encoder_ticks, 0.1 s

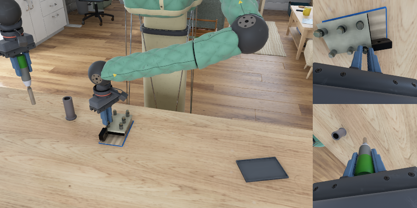R joints 85 64 -102 116 -100 76 -16, 665 -344 273, 0 1 -100, 94 -34 0, 31. L joints 67 21 -103 101 63 -74 -26, 618 -67 65, -1 0 -100, 93 -37 -1, 13. Torso joints 855. Base. Camera 1413 334 721, -81 -21 -55, -24 97 0
3014,2774,888,3373,911,2911,1867,31,2809,2291,871,3195,2770,1207,1757,13,855,0,0,2048

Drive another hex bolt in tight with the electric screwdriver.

3016,2775,889,3374,913,2913,1866,0,2812,2292,870,3198,2771,1208,1776,8,854,0,0,2048
